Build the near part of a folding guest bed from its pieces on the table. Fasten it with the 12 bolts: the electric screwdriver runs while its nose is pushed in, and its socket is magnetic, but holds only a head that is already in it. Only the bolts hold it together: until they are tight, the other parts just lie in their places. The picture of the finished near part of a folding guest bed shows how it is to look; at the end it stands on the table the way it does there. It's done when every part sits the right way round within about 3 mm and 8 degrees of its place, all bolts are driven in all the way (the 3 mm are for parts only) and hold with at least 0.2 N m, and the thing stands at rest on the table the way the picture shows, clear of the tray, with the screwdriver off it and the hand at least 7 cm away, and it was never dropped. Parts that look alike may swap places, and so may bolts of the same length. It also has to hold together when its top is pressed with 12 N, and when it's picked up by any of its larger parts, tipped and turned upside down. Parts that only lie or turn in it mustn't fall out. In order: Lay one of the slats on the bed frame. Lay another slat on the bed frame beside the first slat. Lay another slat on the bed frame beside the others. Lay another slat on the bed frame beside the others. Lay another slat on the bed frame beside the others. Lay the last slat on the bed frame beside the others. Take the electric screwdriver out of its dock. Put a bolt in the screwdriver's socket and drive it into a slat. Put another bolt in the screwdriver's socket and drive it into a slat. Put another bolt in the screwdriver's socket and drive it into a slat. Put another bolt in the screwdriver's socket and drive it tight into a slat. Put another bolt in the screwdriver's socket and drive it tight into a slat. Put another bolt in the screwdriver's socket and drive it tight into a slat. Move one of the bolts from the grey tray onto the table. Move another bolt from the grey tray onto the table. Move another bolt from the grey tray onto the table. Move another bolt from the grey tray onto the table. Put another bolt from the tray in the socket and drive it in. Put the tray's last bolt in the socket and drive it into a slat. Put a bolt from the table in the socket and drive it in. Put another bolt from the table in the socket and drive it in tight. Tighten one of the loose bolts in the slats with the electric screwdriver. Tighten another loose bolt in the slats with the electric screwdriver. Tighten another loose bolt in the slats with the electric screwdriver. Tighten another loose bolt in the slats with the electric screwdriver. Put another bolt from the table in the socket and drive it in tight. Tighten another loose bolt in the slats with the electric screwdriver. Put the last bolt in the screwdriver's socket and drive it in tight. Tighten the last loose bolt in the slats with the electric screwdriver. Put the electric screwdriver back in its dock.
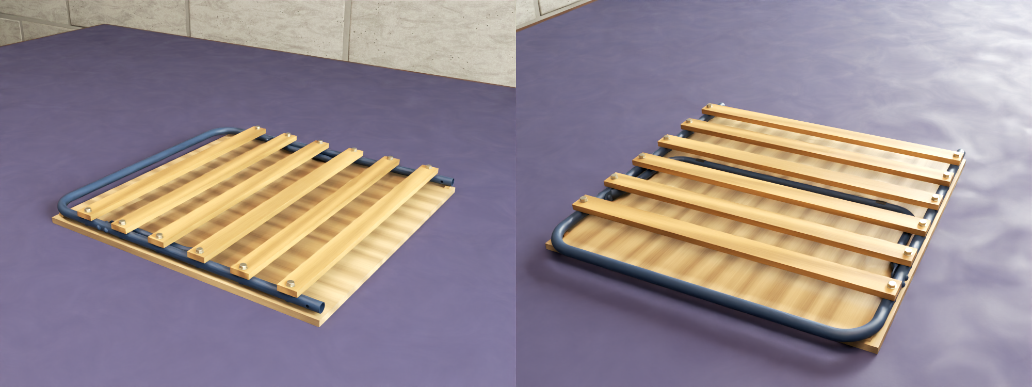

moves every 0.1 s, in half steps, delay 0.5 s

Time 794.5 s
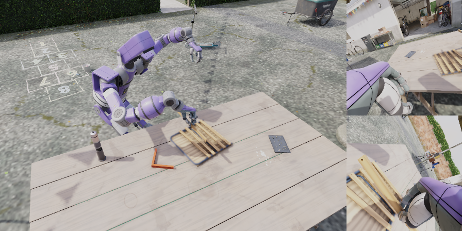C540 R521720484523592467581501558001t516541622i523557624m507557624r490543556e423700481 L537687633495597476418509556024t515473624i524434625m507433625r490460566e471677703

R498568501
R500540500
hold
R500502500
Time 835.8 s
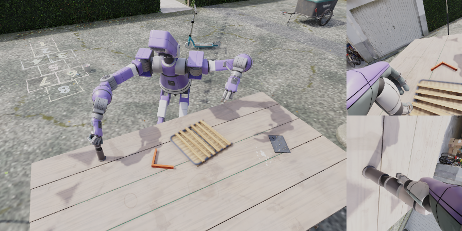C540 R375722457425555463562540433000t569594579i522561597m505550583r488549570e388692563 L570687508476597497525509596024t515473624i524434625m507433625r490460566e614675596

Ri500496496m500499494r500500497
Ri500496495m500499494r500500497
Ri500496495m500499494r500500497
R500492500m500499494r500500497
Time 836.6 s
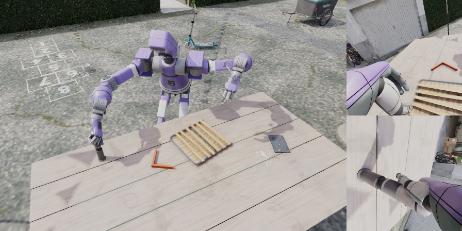C540 R375723456427557462563536431000t569594579i522555595m505547581r488547566e388693562 L570687508476597497525509596024t515473624i524434625m507433625r490460566e614675596

R500440500r500500497
R502438499i501496495m500499494
R502440499r500500497
R500440500r500500497
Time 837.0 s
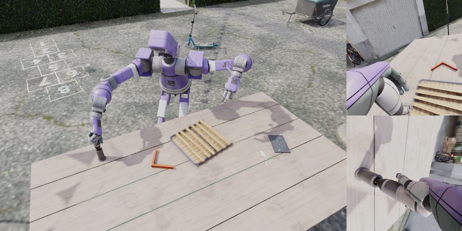C540 R375717456427557463563536431000t569594579i521554594m505546580r488546565e388690562 L570687508476597497525509596024t515473624i524434625m507433625r490460566e614675596

R501440502i500496495m500499493
R501444502r500500497
R503452501
R500464500i500496494r500501497
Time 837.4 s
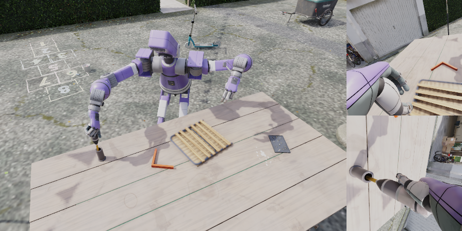C540 R375704456427557463563536431000t568594579i521552594m505545580r488546564e390685560 L570687508476597497525509596024t515473624i524434625m507433625r490460566e614675596

Rr500501497
R501494502
R501498502r500501497
Ri500496494r500501497
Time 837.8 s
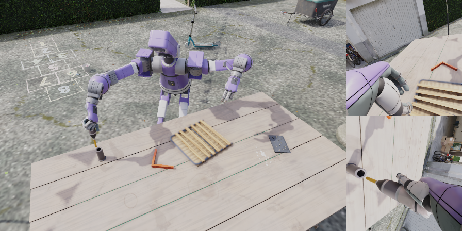C540 R375693456427557463563535431000t568594579i522552594m505544580r487545562e392679558 L570687508476597497525509596024t515473624i524434625m507433625r490460566e614675596

hold
Rr500501497
hold
Rr500501497
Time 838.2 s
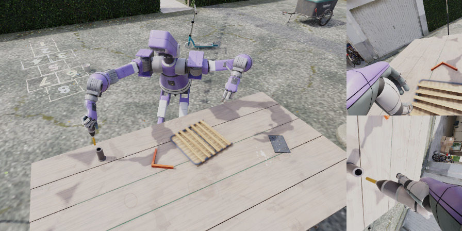C540 R375691456427557463563535431000t568594579i521551594m505544579r487546560e393678558 L570687508476597497525509596024t515473624i524434625m507433625r490460566e614675596

Rr500501497
R501498502501500497500m500500493
Rr500501497
hold
Rm500500493r500501497
hold
Rr500501497
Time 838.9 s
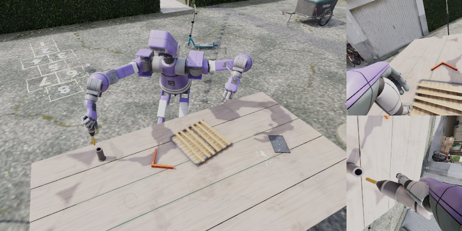C540 R375691456427557463563535431000t568594579i522551594m505544579r487546558e393678558 L570687508476597497525509596024t515473624i524434625m507433625r490460566e614675596

Ri500496494
hold
Rm500500493r500501497
hold
hold
Rm500500493
Rr500501497
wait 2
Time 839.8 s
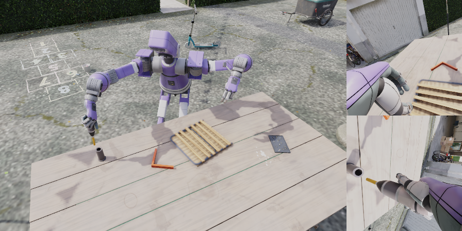C540 R375691456427557463563535431000t569594579i522550594m505543579r487546556e393678558 L570687508476597497525509596024t515473624i524434625m507433625r490460566e614675596

hold
Rr501501497
hold
hold
Rr500501497
Rm500500493
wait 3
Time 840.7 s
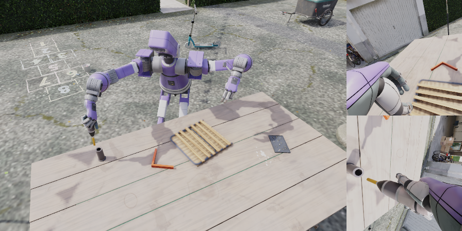C540 R375691456427557463563535431000t569593579i522550594m505543578r487545556e393678558 L570687508476597497525509596024t515473624i524434625m507433625r490460566e614675596

hold
Rr500501497
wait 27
R503488501500498500500e497488504
R503468505500494500500 Le499504498
R504446514501488497500
R510428522501480497500
R512440534505470497500r501501497
R516448543505458497500
R517466554505452497500
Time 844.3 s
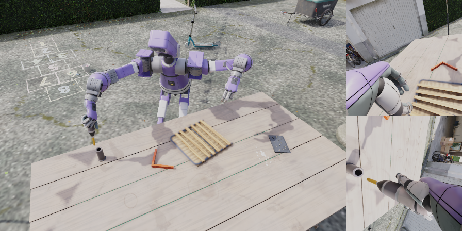C540 R375690456427557462563536431000t569594579i522550594m505542578r487545556e392676559 L570688508476597497525509596024t515473624i524434625m507433625r490460566e614677595

R519484559505446497500i500496494
R520502561505444497500
R519518559507442497500r500501497
R519528558508442498500i500496493
